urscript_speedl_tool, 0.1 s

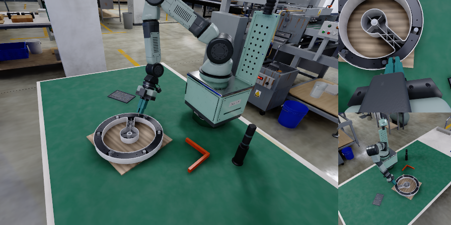R -113 556 777, -29 84 -45, -86 -2 50, 6. Camera 616, 4 58 81, 100 -6 0

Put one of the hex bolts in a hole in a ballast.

speedl(in_tool([0.003, 0.005, 0.010, 0.00, 0.00, 0.00]), a=5)
rq_move(254)
